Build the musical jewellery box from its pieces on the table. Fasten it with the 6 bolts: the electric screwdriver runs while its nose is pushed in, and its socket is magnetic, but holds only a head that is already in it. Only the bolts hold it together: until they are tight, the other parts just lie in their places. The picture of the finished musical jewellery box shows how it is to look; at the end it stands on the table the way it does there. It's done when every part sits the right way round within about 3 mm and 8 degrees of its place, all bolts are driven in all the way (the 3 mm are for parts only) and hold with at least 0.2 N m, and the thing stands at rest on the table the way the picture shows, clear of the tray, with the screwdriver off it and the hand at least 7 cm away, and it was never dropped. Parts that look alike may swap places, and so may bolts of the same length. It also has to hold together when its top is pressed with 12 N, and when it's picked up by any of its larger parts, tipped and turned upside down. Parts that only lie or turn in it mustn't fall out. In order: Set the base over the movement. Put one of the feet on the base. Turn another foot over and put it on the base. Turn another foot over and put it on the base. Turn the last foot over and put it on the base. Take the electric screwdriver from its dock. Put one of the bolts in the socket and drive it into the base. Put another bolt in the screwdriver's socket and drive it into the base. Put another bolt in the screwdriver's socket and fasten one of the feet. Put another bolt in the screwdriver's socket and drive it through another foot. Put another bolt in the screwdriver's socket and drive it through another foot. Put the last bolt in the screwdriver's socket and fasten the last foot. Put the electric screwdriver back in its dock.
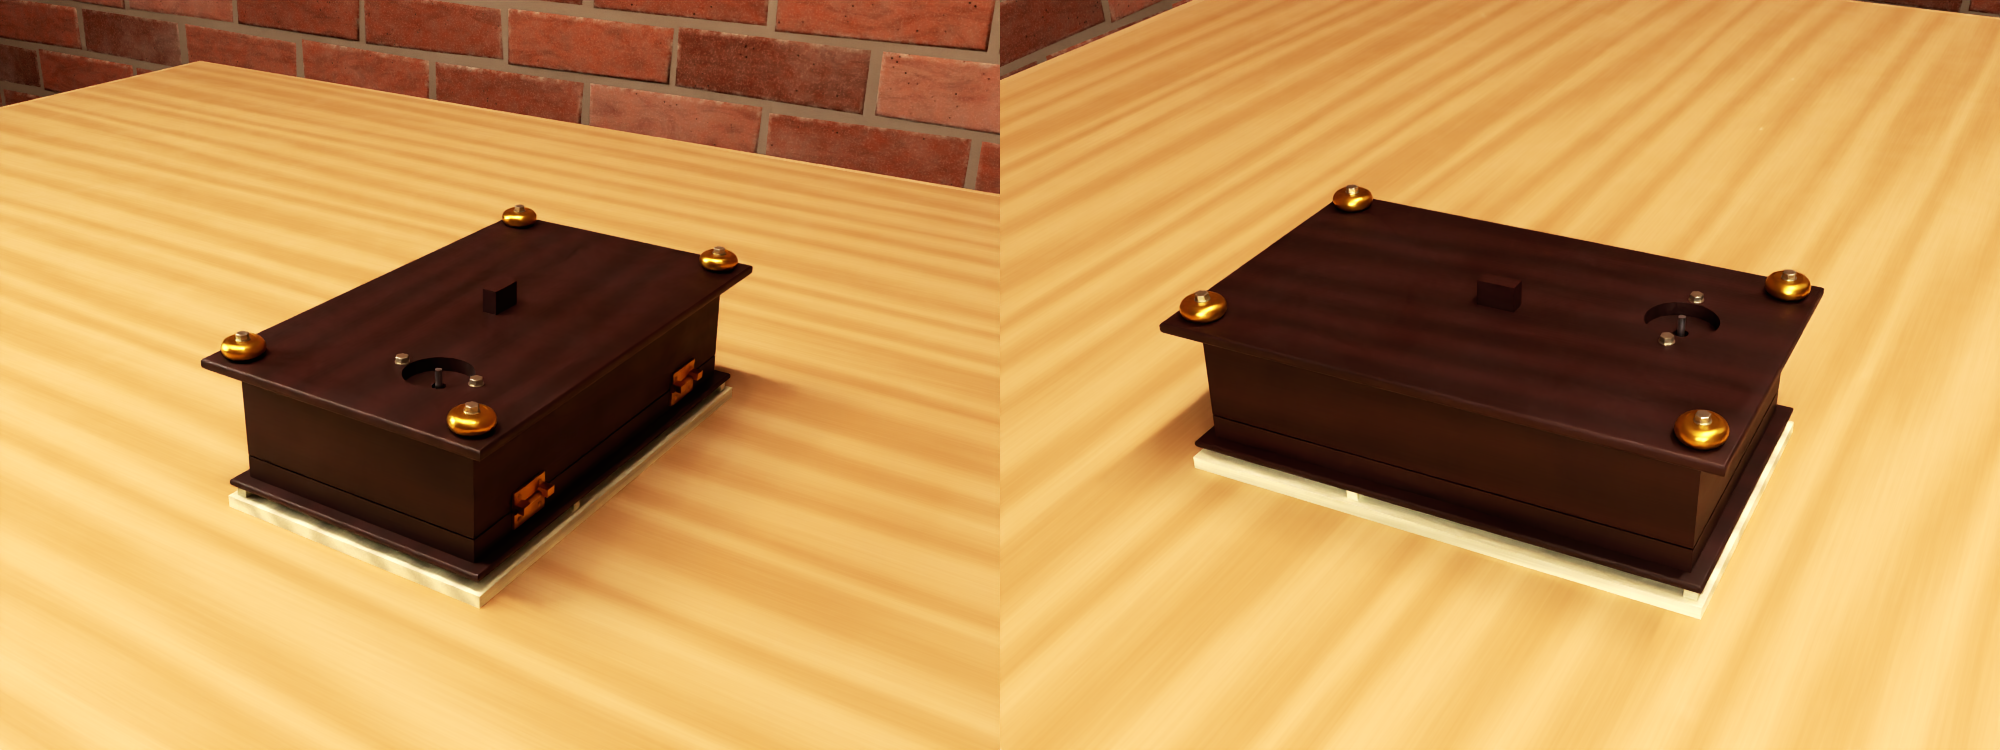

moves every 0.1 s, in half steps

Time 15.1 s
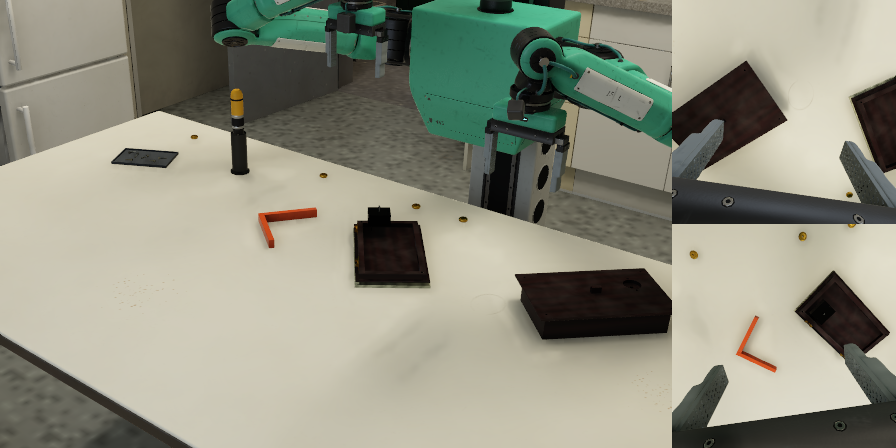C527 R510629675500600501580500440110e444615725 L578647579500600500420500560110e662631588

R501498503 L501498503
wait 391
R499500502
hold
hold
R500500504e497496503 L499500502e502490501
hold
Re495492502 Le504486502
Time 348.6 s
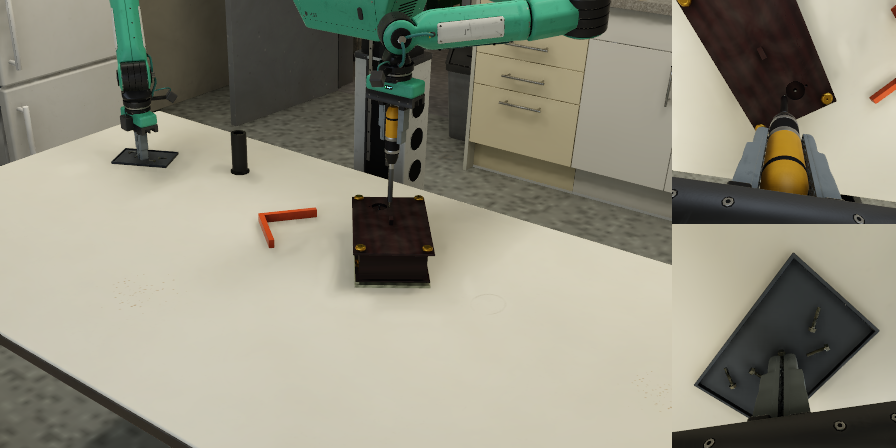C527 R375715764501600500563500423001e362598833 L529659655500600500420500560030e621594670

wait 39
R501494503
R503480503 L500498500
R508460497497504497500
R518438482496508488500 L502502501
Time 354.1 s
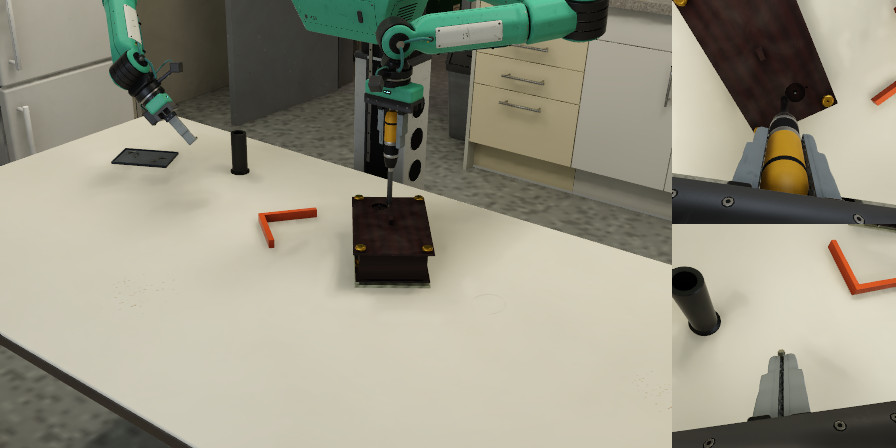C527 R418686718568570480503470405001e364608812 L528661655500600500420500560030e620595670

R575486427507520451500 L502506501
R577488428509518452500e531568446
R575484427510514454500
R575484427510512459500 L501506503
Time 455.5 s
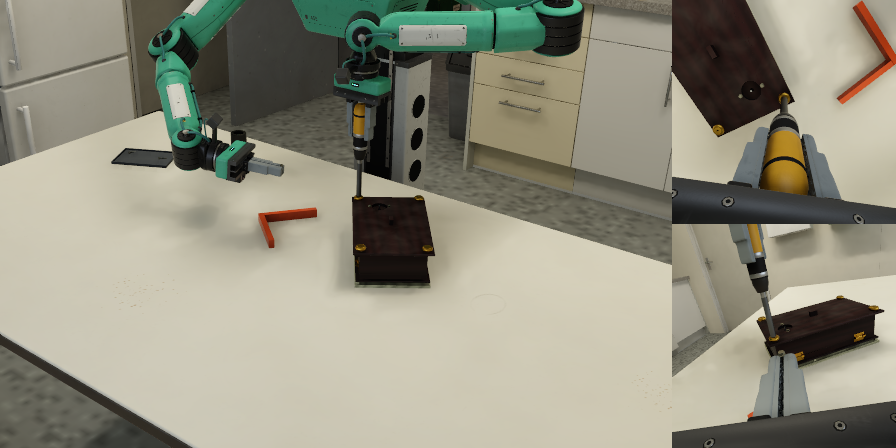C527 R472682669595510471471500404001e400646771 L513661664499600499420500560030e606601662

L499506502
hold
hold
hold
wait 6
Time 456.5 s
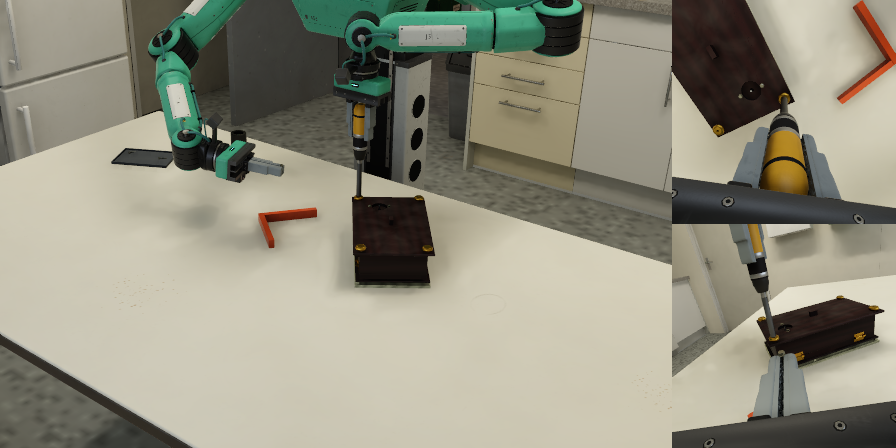C527 R472682670595510471471500404001e400646771 L513661664499600499420500560030e606601662

hold
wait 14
L499496502
L499482502
L495470502
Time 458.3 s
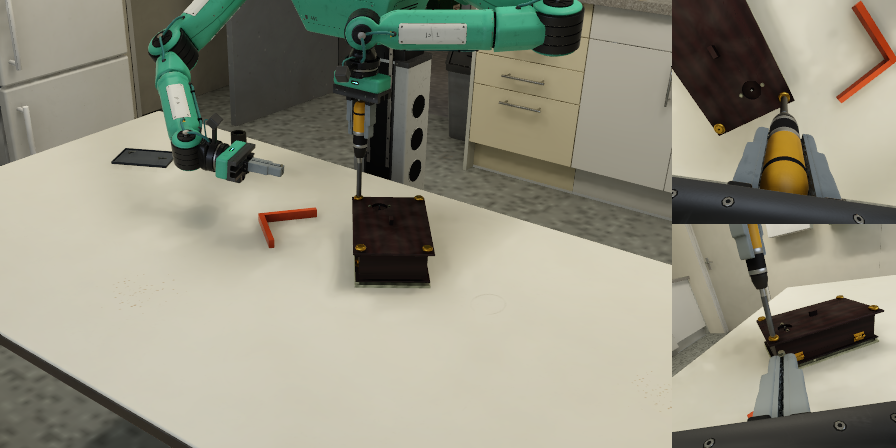C527 R472682669595510471471500404001e400646771 L513659664499600500420500560030e606600662

L484460502
L463456506e459488479
L436456508
L419456512
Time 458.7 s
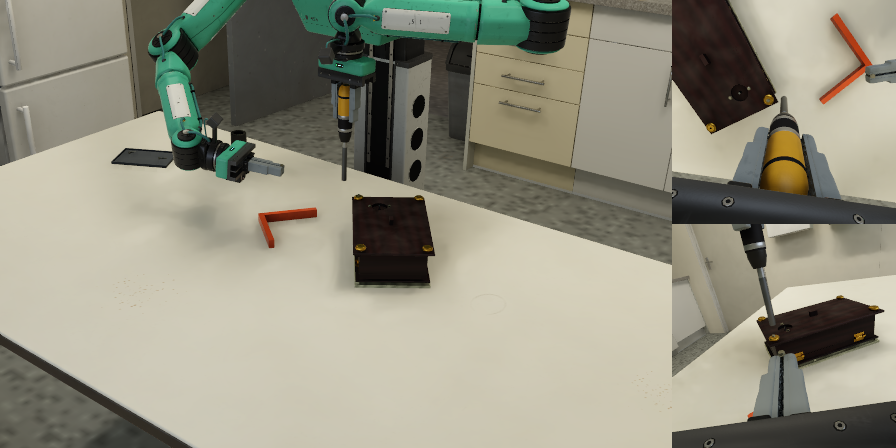C527 R472682669595510471471500404001e399646772 L502650665499600500420500560030e598598658

L410458513
L408460514
L403464515
L407468516
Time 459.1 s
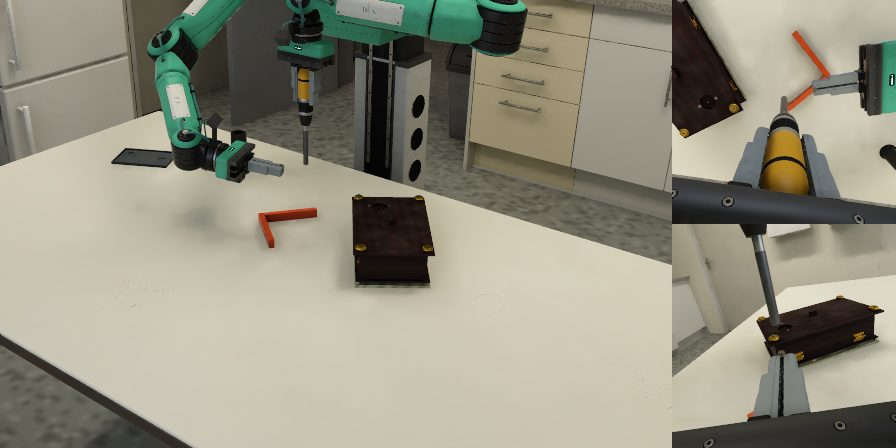C527 R472682669595510471471500404001e399646772 L482642667500600500420500560030e576598652

L419474514e411490490
Re507498494 L440486510
L465502507
L485508505
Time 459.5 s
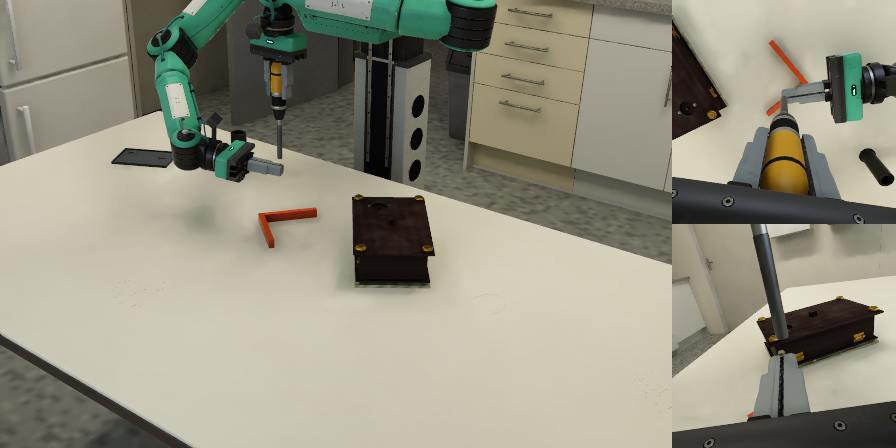C527 R472682670595510471471500404001e400646772 L470641669499600499420500560030e562596650

hold
hold
hold
hold
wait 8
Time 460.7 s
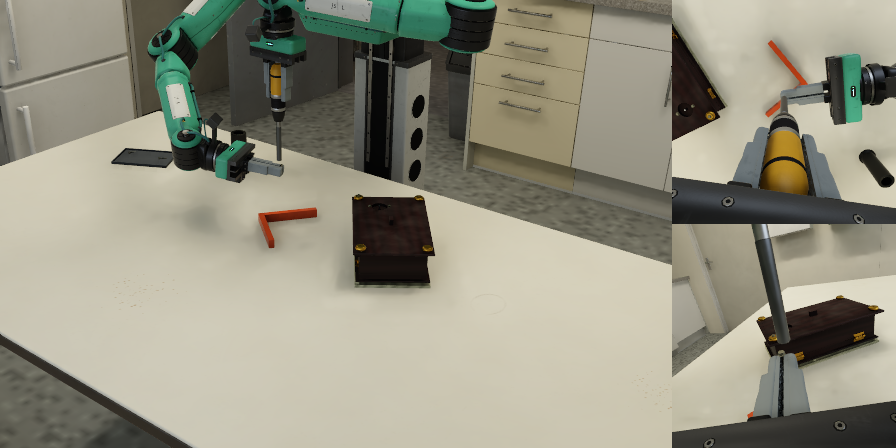C527 R472682669595510471471500404001e400646772 L470642669499600499420500560030e561596650

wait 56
L502500505
L506506507
L508508507
L504506506
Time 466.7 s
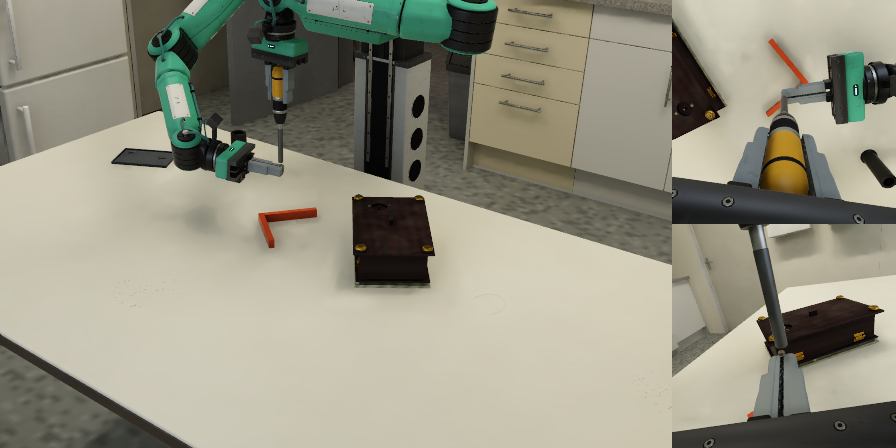C527 R472682669595510471471500404001e400646772 L471643670499600500420500560030e562597651

L500504504
L499504502
L499504502
L501506503
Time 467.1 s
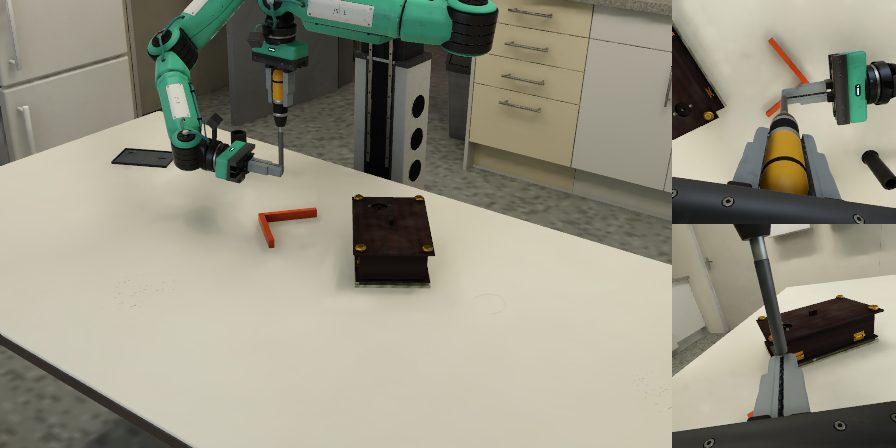C527 R472682669595510471471500404001e400646772 L471645670499600500420500560030e562598651

R501494503499500497500 L501508503
L499510502
L499510502
hold
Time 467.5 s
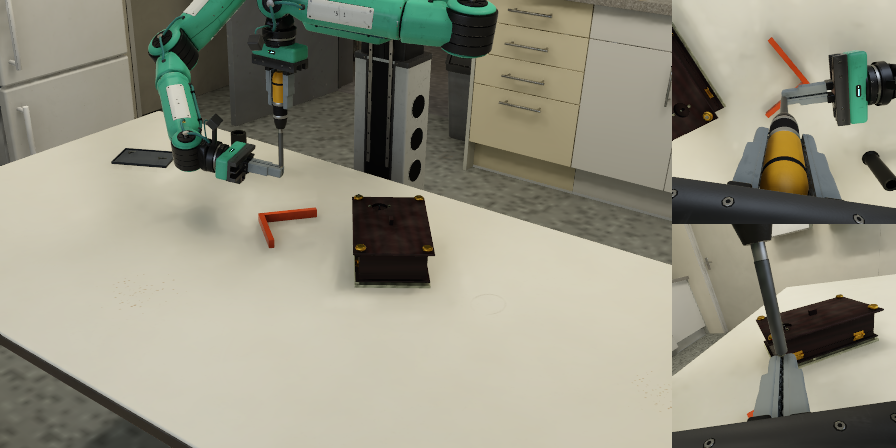C527 R472683669595510471471500404001e400646772 L471646670499600500420499560030e562599651

R501492503 L501508503
hold
L502506501
hold
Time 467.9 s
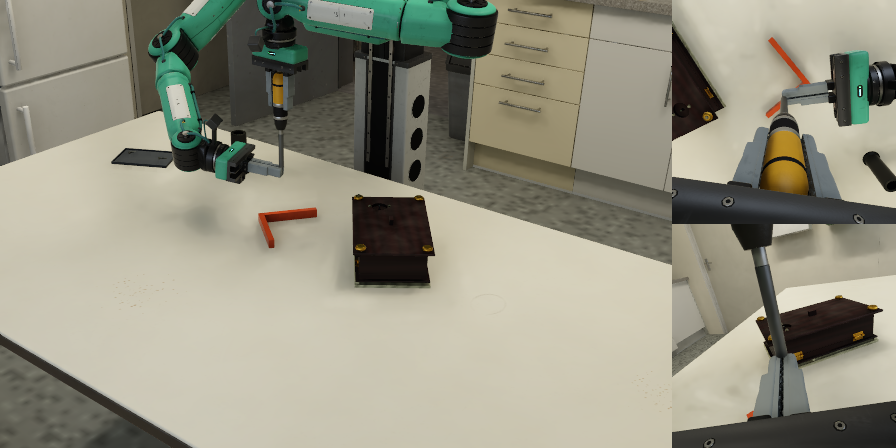C527 R472683669595510471471500404001e400646772 L471646670499600500420499560030e562599651

hold
L499500502
L500496504
L502494505
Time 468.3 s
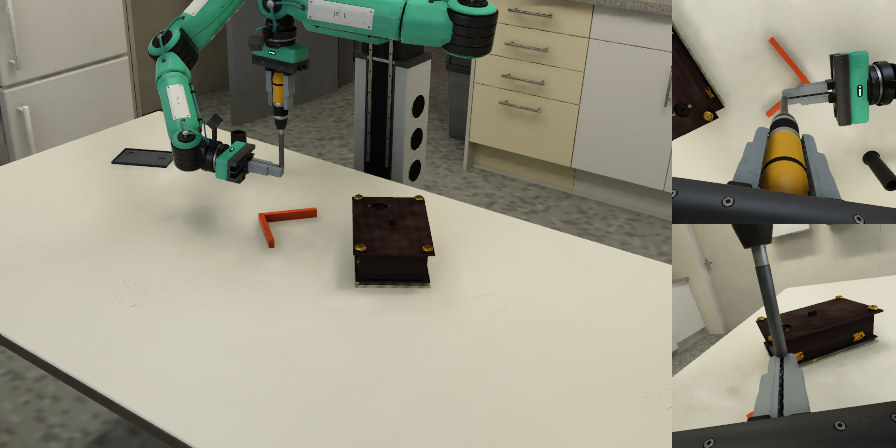C527 R472682669595510471471500404001e400646772 L472646670500600500420500560030e562599651

L503496503
hold
L501498503
hold
hold
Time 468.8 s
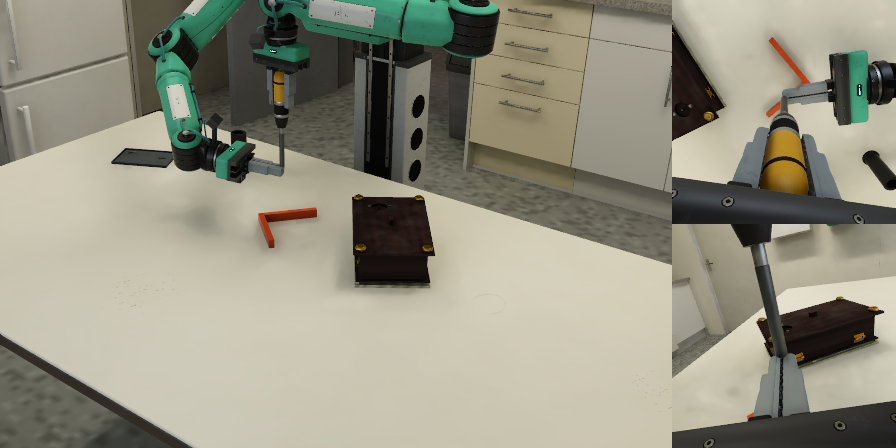C527 R472682669595509471471500404001e400646771 L472645670499600500420499560030e563598651

hold
hold
hold
hold
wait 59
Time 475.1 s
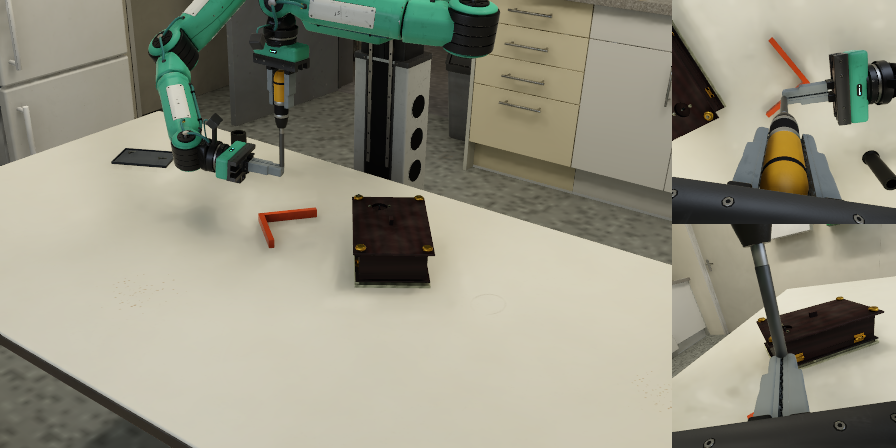C527 R472682669595509471471500404001e400646772 L472645670499600500420499560030e563598651

R498498504500500500514
R498498504500500500513
hold
R501498503
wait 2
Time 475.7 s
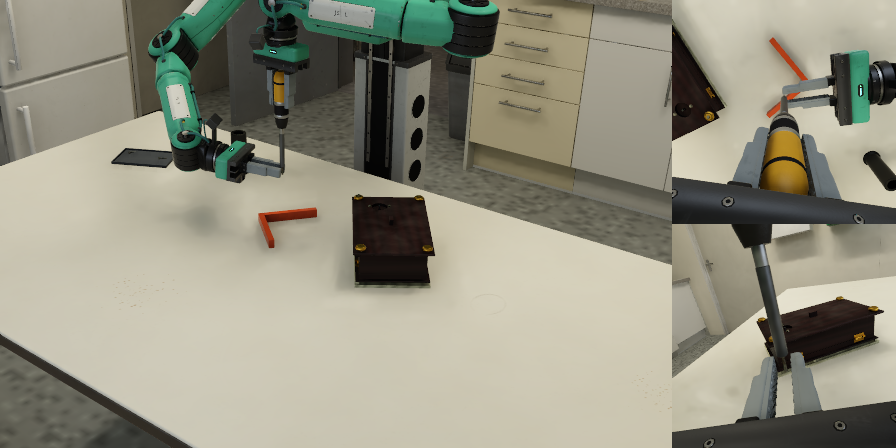C527 R472682669595509471471500404014e400646772 L472646670499600499420500560030e563598651

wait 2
R498496504 L501494503
R484494507499500502500 L504484502
R469490513501500507500 L512474503
R451488525506500522500 L534476501
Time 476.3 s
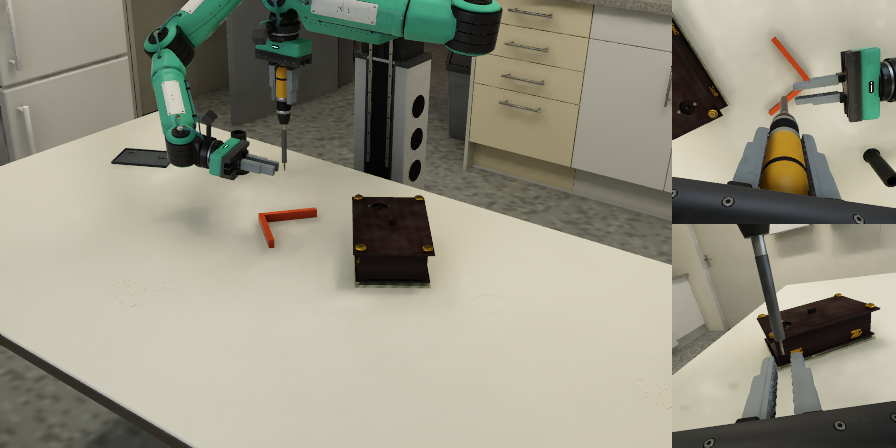C527 R467681671595514471471500404014e397645773 L474643669499600500420499560030e564597651

R437490537511500537500 L561484499
R432494546516500552500e419390512 L585494498
R435498549518498561500 L599500495
R435502549519498564500 L608502494
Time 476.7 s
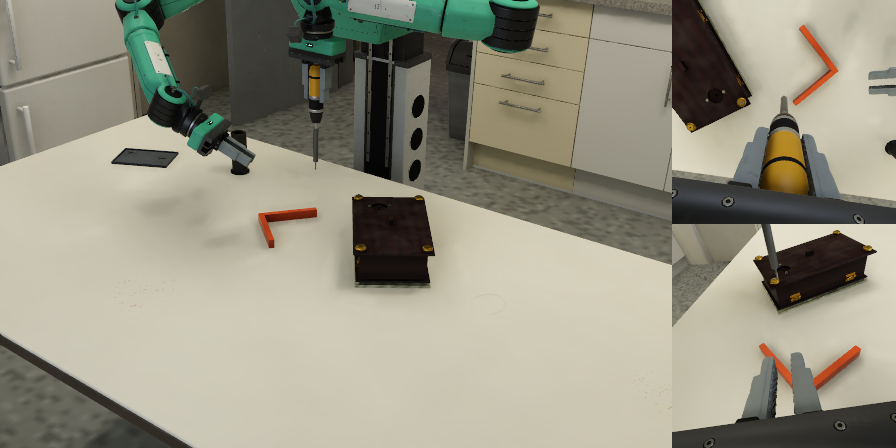C527 R453681681581553475471500404014e381622777 L493642668499600499420499560030e582597653

R435506547519500564500 L611504493
R436508545519500564500 L610506495
R437508543521500565500e509358456 L606508496
R436506545524508562500 L604508495e602484552
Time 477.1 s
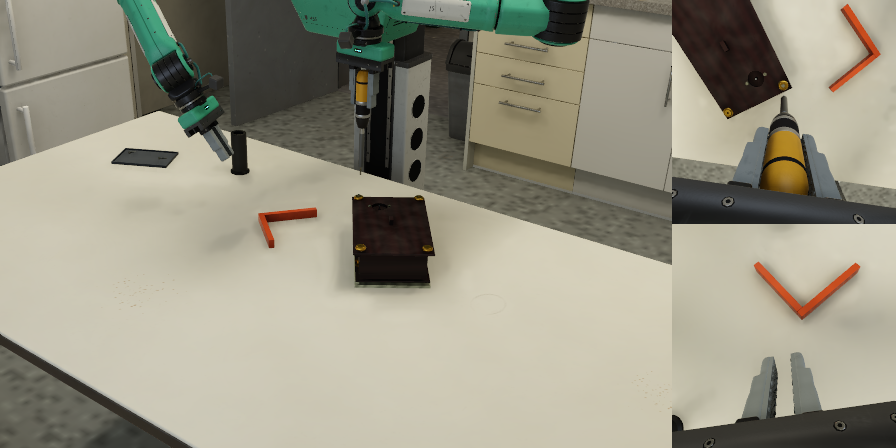C527 R439683690547587486470501405014e377592772 L517644666499600499420500560030e607596662

R435504547527518556500e534386458 L602506494
R435502549526530552500e526426474 L601506496
R434500551524540547500e510466491 L598510499
R433506557519550538500e490500513 L585514498
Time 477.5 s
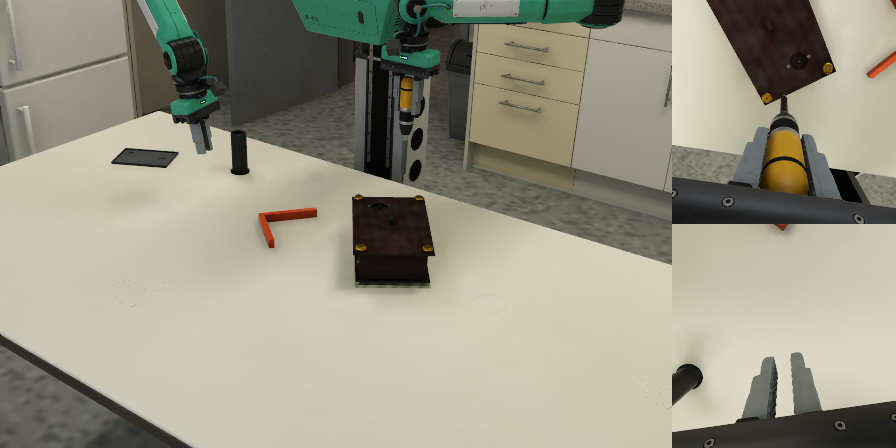C527 R426683699515599495450503414014e381574768 L536647665499600499420499560030e629591677

R435504558515556528500e474522532 L562514497
R445506555509562515500e463540549 L531520498
R452506549504564506500 L509524499
R456510549501566503500 L499516502
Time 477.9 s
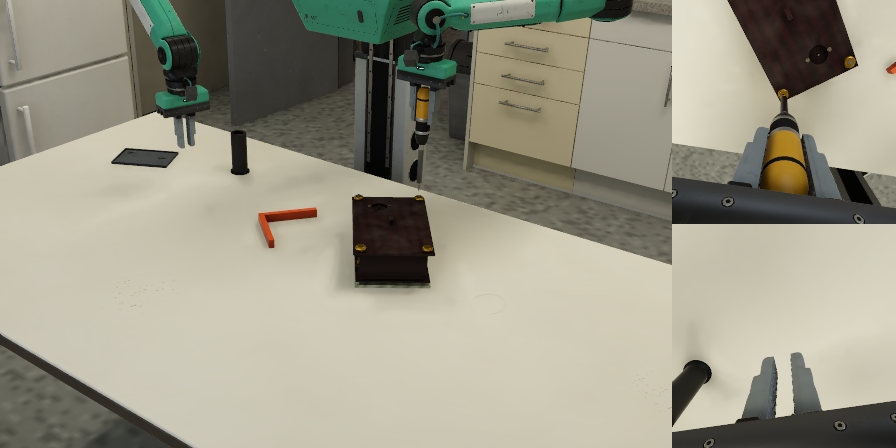C527 R412685712500600500413500450014e373579778 L545652664499600499420500560030e636589684

R463508549500566500500
R466508551500566500500e472524558
R467508549500566500500e471536561 Le497504497
R467508549500566500500
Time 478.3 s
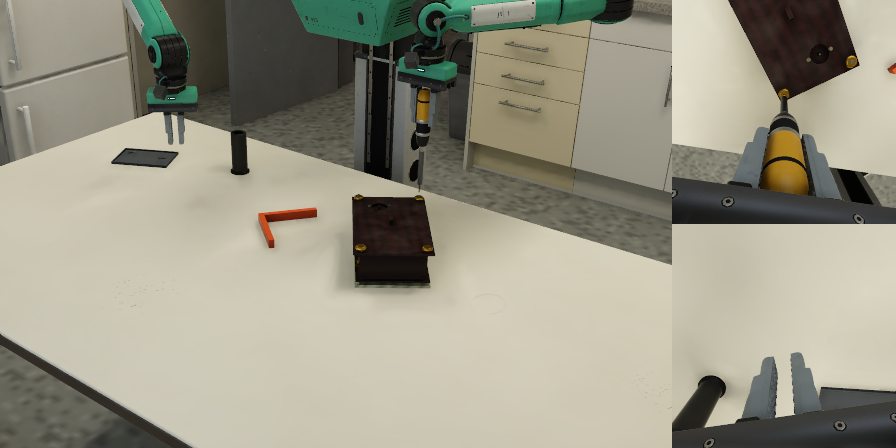C527 R406687721500600500400500492014e367583791 L545653664499600499420500560030e636590684

R468506545500566500500
R474510548500566500500
R475510550500566500500
R474510554500566500500
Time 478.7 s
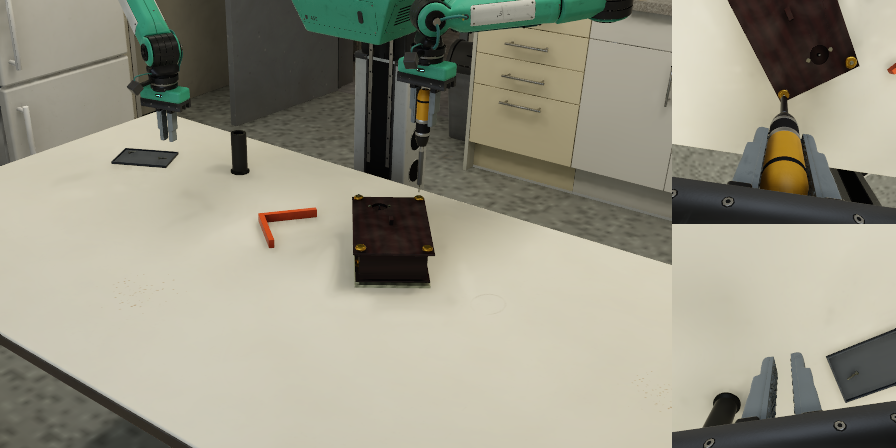C527 R399689733500600500412500547014e364585802 L545653664499600499420500560030e636589684

R474512558500566500500e486526566
R472516562500566500500 Le495500496
R470522568500566500500e491524570
R474528574500566500500 Le495496496
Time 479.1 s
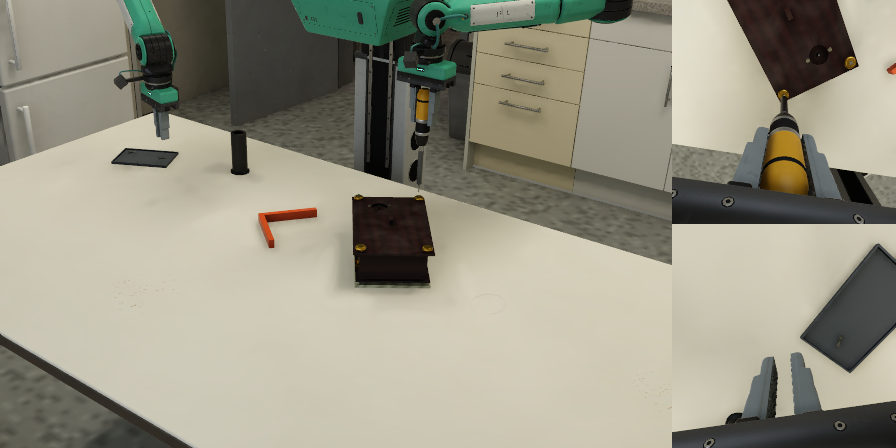C527 R394692744500600500440500580014e361589817 L545652664499600499420500560030e636590684

R479540582503562499500
R482548575500546500500
R488560566500528500500e504544554
R493550543500514500500e506544539
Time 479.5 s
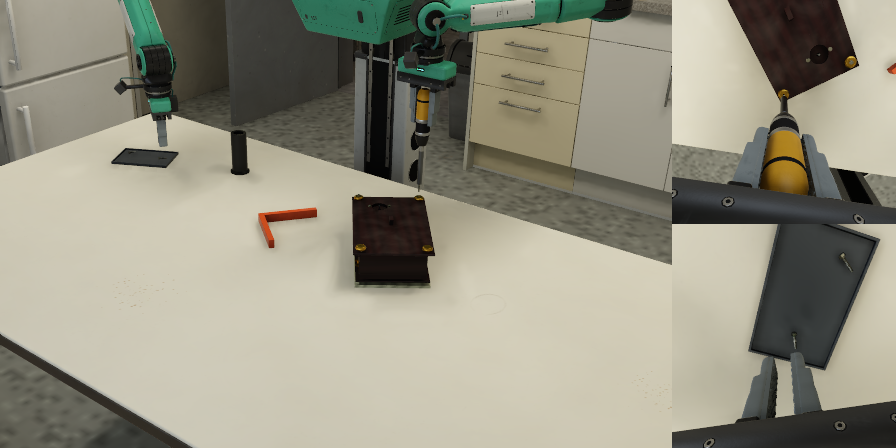C527 R390705761500600501473500596014e361596831 L545652664499600499420500560030e636589684

R499536523
R501518509
hold
R502498501
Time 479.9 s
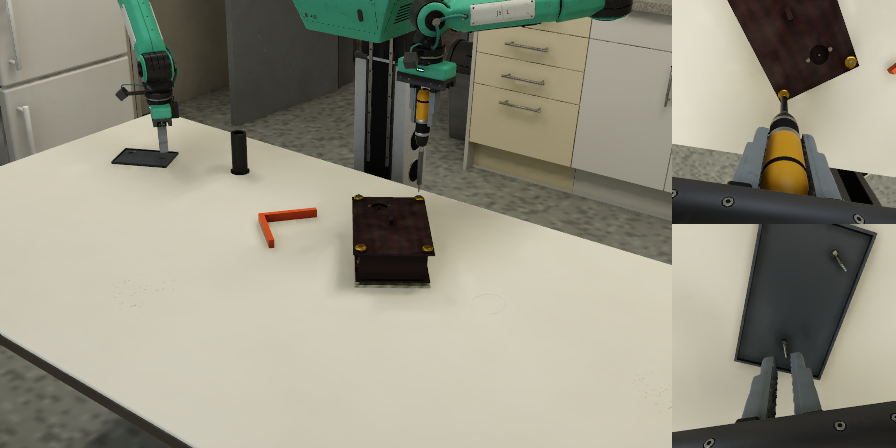C527 R390708763500600500474500597014e362599834 L545653664499600499420500560030e636589684

hold
hold
hold
hold
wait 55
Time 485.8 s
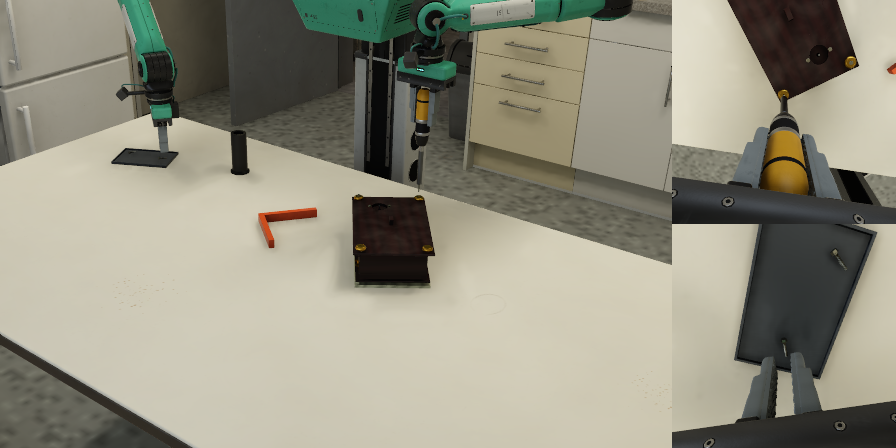C527 R390708763500600500474500597014e362599834 L545652664499600499420500560030e636589684

hold
hold
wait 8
R499502502
R498512504500504500500 L503502503
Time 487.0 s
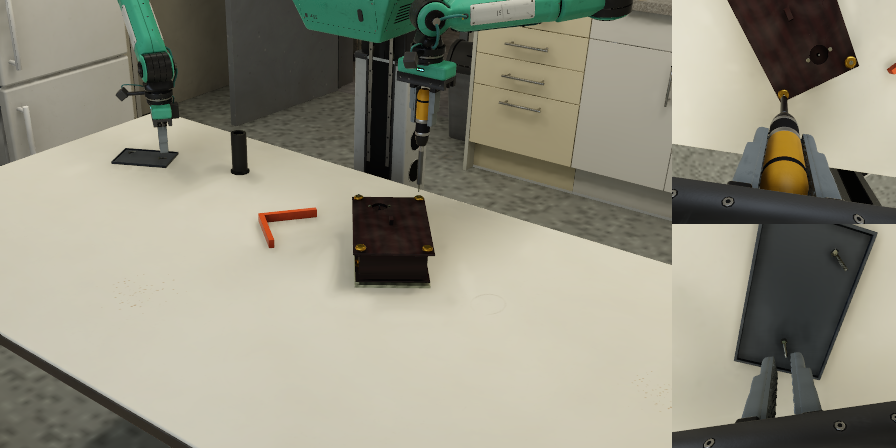C527 R390709763500600500475500597014e362600834 L545653664499600499420500560030e636589684

R498520504500506500500 L503506503
R498522504 L503504503
R499518502 L501502503
R501514503 L501502503
